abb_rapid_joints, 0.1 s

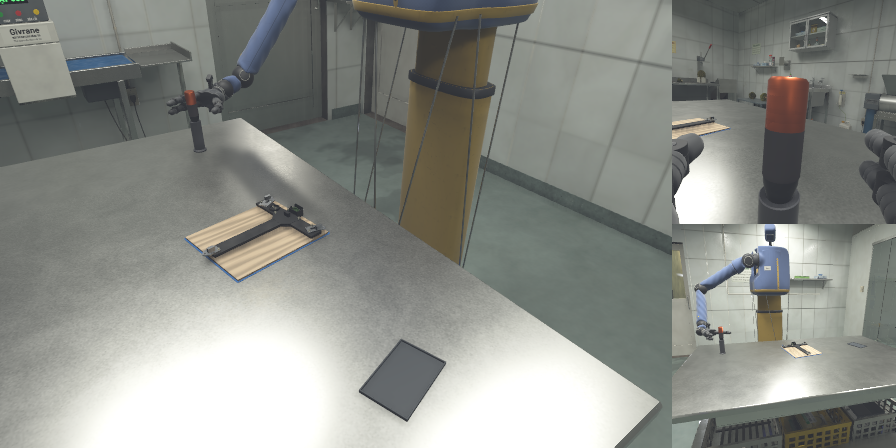R joints -11 62 -37 83 25 50 146, 602 -507 154, 71 70 3, 70 -71 0, 144, tips 0 -84 177, 15 82 179, -15 82 179. Torso joints 948. Base. Camera 1057 1067 669, -47 -70 -54, -83 56 0
MoveAbsJ [-10.6,62.4,-37.0,82.8,24.8,50.3,146.2], vmax, fine, tool0;
g_MoveTo 144.3;
Set_thumb [0.0,-84.4,177.2];
Set_index [15.2,82.5,178.9];
Set_middle [-15.2,82.3,178.8];
Set_torso [947.5];
Set_base [0.0,0.0,0.0];

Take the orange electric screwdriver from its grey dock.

MoveAbsJ [-7.1,65.9,-40.7,83.2,19.7,50.8,143.9], vmax, fine, tool0;
g_MoveTo 129.3;
Set_thumb [0.0,-75.8,176.1];
Set_index [15.2,72.9,177.8];
Set_middle [-15.2,72.8,177.7];
Set_base [0.0,0.1,0.0];
